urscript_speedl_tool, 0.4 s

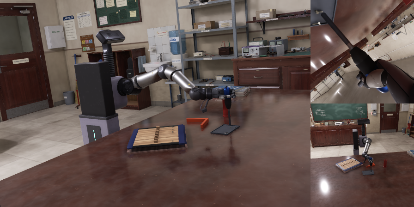R 363 350 1648, 60 3 -80, 80 0 61, 0, tips 12 50 97, 18 40 99, 4 30 99, -9 39 95. Base. Camera 526, -2 20 98, 99 11 0

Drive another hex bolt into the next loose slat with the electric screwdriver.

speedl(in_tool([-0.002, 0.001, -0.005, 0.00, 0.00, 0.00]), a=5)
rq_move(255)
set_thumb([0.000, 0.000, 0.000])
set_index([0.000, 0.000, 0.000])
set_middle([0.000, 0.002, 0.003])
set_ring([0.000, 0.000, 0.000])
set_base([0.000, 0.000, 0.000])
